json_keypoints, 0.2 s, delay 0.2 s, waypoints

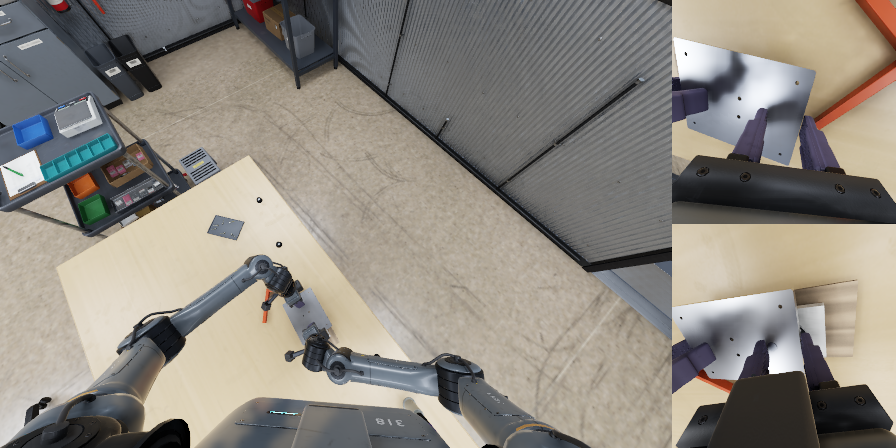R 138 77 64, 20 12 -97, -78 -58 -23, 41. L 248 157 63, -23 -18 -96, 77 57 -29, 41. Base. Camera 216 4 994, 36 2 -93, 7 -100 0
{"right": {"points": [114.4, 62.4, 180.5, 162.0, 94.5, 70.7, 113.9, 58.9, 56.7]}, "left": {"points": [275.6, 177.9, 178.2, 271.9, 174.2, 54.5, 224.8, 139.3, 72.1]}, "base": [0.0, 0.0, 0.000]}

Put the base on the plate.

{"right": {"points": [118.9, 64.8, 182.7, 166.9, 98.0, 74.2, 123.6, 66.2, 59.6]}, "left": {"points": [266.8, 171.4, 175.7, 257.7, 162.9, 53.1, 215.0, 131.5, 71.2]}, "base": [0.0, -0.1, 0.000]}
